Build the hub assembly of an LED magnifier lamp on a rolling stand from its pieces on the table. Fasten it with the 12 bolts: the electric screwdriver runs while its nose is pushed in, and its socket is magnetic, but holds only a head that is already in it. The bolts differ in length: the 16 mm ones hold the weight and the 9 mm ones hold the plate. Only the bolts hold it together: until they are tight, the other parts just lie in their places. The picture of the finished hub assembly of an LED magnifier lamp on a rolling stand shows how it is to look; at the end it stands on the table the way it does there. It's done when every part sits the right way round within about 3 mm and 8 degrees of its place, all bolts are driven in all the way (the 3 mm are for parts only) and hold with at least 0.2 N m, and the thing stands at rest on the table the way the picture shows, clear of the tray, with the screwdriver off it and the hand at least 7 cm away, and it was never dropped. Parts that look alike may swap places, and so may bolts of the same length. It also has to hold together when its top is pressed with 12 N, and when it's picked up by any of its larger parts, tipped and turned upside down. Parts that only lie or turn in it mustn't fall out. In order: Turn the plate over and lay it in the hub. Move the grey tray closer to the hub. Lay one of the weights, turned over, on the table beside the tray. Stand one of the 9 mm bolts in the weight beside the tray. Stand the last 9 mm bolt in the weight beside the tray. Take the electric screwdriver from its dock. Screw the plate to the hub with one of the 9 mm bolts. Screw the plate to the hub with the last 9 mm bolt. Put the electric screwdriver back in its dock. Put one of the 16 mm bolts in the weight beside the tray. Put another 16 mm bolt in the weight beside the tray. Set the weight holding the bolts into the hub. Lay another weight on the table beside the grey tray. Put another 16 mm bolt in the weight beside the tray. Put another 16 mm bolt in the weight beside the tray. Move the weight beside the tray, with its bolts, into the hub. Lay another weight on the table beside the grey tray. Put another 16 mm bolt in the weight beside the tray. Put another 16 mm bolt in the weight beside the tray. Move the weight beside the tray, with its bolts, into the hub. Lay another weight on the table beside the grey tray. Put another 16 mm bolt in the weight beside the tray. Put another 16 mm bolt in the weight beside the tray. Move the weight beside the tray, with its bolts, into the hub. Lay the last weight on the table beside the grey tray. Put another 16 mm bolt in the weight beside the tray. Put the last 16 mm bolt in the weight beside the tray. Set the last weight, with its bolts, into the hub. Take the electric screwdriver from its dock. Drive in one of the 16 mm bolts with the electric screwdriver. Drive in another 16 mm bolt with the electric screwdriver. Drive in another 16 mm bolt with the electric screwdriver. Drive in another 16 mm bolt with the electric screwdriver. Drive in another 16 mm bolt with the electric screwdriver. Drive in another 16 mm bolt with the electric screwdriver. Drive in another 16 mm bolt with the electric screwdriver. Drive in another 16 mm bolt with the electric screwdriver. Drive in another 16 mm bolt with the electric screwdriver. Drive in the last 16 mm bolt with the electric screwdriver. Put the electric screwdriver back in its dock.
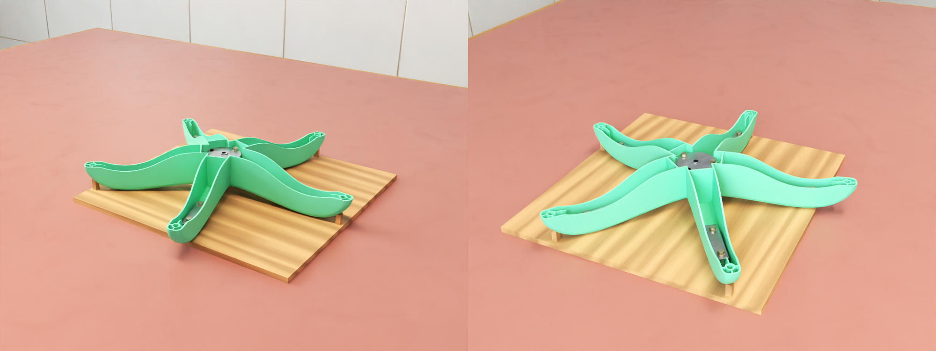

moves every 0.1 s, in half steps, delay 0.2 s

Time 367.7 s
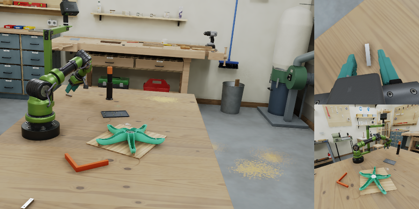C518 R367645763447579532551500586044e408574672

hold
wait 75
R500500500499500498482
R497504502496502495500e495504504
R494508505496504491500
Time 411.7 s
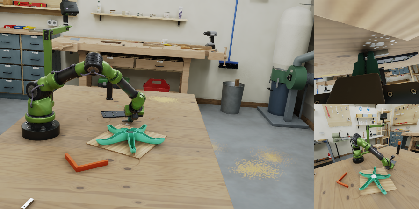C518 R474651664480572567404500471006e439563586

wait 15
R500496500
R500488500e496498495
R498478501497500500500
R496472505494498499500
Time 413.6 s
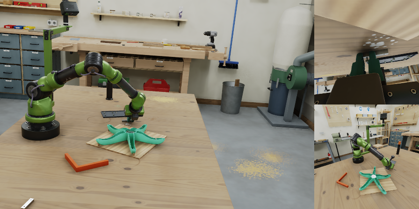C518 R474651664480572567404500471012e438562586

R490470513486498495500
R487474520477498492500
R480482527466496491500
R476490531458496487500
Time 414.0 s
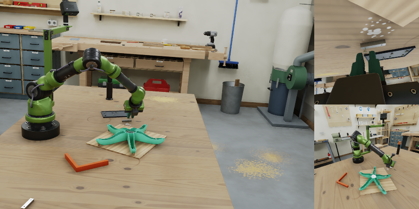C518 R473645665481576563404500471012e436556589

R472492533455496484500
R472494536454494485500
R472496536454494485500
R474496535454496482500
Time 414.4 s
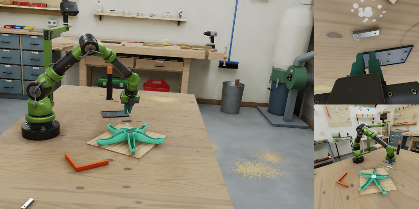C518 R468642672488592537405500468012e428544608

R475496534454496482500
R475498534454496482500
R474500535454496482500
R475500536454494482500e478532584
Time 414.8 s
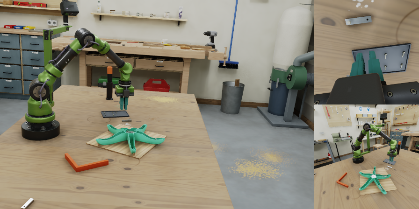C518 R462641680499600502407500464012e420541629

R475502536456494481500
R474504535456496481500
R477508532460496483500
R480514527466496485500e482556563
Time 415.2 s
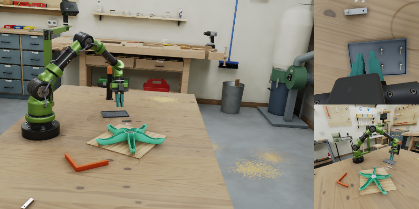C518 R457641688514594468408500461012e414548648

R486520518477496490500
R491524512488498494500e507536522
R496520505493500498500
R500514500e513512500
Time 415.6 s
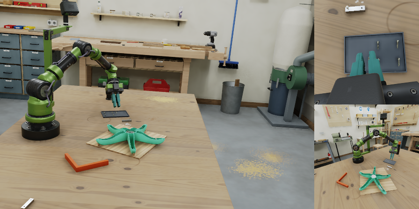C518 R452645694525580445409500458012e410561663

hold
R499504498
hold
R500500500
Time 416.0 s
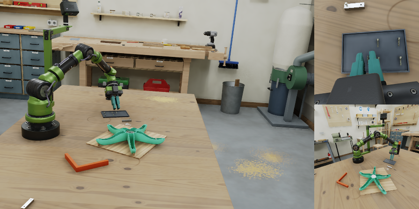C518 R452647694526579444409500459012e412563664

hold
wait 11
R500504500
R500506500e508504497
R498510501
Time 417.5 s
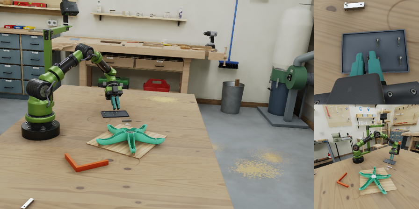C518 R452647694526579444409500458012e412563664

R500512500e512508496
R500512500
R500512500
R498510501
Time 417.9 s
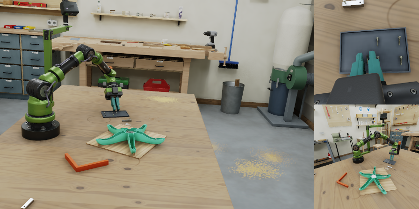C518 R452649694526579444409500458012e414565663

R500506500
R500504500
hold
hold
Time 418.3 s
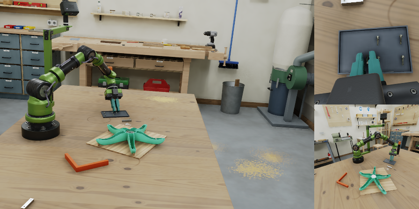C518 R452651694526579444409500459012e415566664

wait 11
R500502500
R500500500500500500488
hold
hold
hold
hold
hold
hold
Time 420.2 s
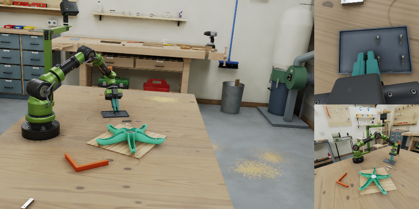C518 R452651694526579444409500459006e414566664

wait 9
R500498500
R500494500
R500488500
R500480497503500500500
R502474493507500502500
R506470485515502506500
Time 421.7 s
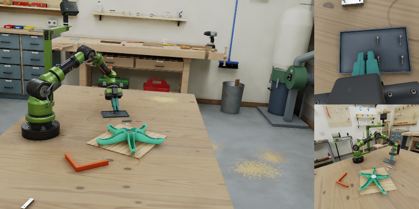C518 R452650694526579444409500459006e414565663

R510474477524502512500
R515482466532504516500
R516490458539504518500
R515494456544504519500
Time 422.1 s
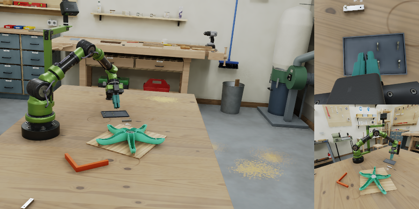C518 R453644691521586453409500459006e416556655

R516494458546506518500
R516496458546506518500e521470394
R516498458544504519500
R518498457546504518500
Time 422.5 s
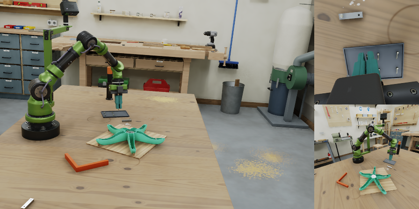C518 R457642680506599487407500463006e423543627

R520498457546506518500
R520500457546506518500
R519502456546504518500
R519502456546504515500e526550378
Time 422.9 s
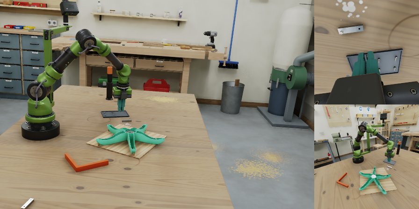C518 R461642672494598518406500466006e425542610

R520504457545506514500
R518510461540504513500
R515516466533504510500
R509518476523502508500
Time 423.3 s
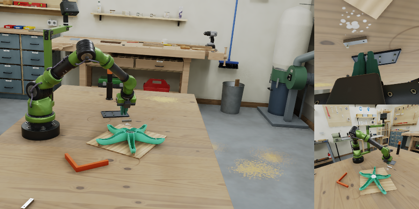C518 R465642663484585551405500469006e430552584

R506518485514502505500
R504516495
R500512497501500502500
hold
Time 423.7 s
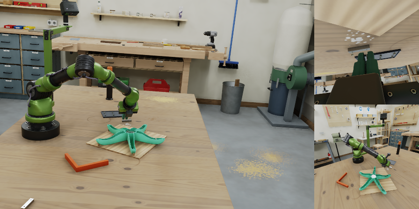C518 R467646657480572566404500471006e432564571

R500502500
hold
hold
hold
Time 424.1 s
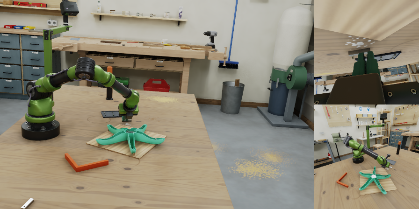C518 R467647657480572567404500471006e433565571

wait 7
R500502503
R498502507
R495504514
R493504520
R493506518
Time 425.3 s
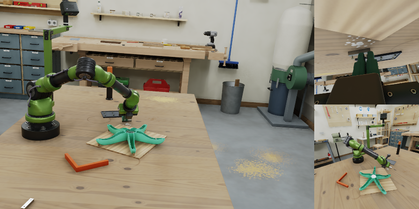C518 R467648658480572567404500471006e433565571

R497510512
R498510507
R500508503
R500506500
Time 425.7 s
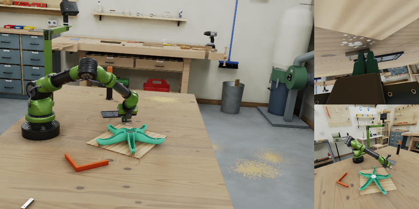C518 R466650662480572567404500471006e435566573

R500508500
hold
R500508500499500498500
hold
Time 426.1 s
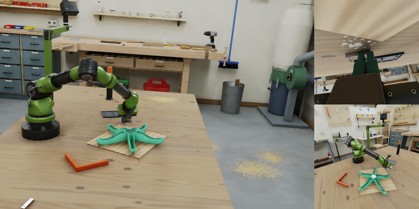C518 R466650662480571567404500471006e435566573

hold
hold
hold
hold
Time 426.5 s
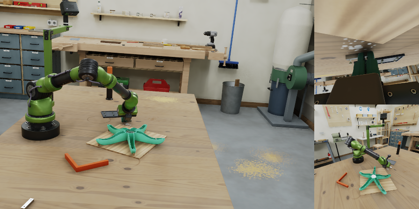C518 R466651662480572567404500471006e436567573

R500502500
R500502500500500500515
R500502500500500500506
hold
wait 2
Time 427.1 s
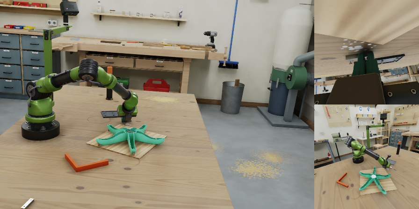C518 R466651662480572567404500471007e436567573

hold
hold
hold
hold
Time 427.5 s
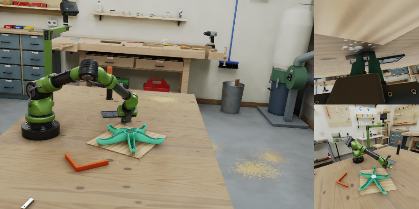C518 R466651662480572567404500471012e436567573

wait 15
R500496500
R500490500
R500480500500498500500
R500472500497496500522
R501472502496488498500e500488510
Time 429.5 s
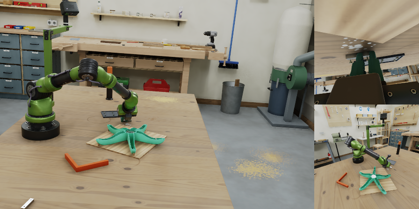C518 R466650662480572567404500471012e435566573

R501478504496476498500
R502486503493466498500
R502494503489460496500
R502500503488456494500
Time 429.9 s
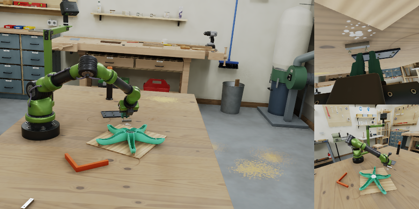C518 R466645662474574563408500462018e435564576

R505500504488454491500
R505502504490452490500
R505504504490452490500
R508504504492454489500
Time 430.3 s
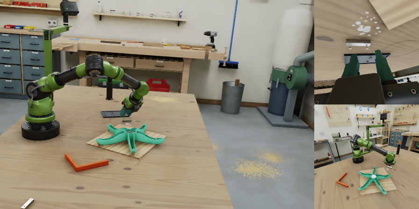C518 R467644663460580545425500434034e440565587

R510502503494454489500e514512545
R510502503494454489500
R509504506495454486500
R511506504495454486500
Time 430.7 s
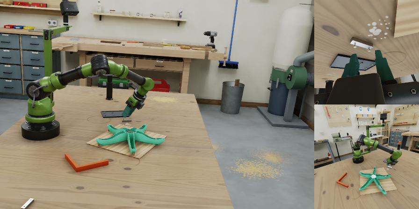C518 R468644663454585524454500411034e444567598

R511504504498454487500
R511504504499454488500
R514504505500454487500
R514506505500458487500
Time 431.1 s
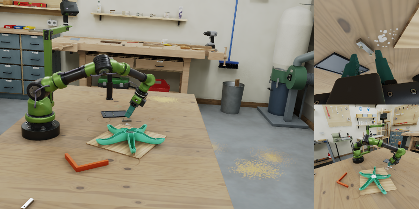C518 R471645664458590505488500401034e444567608

R511504504502462489500e499502516
R506502505501472492500
R504502502501484494500
R503502500500492497500
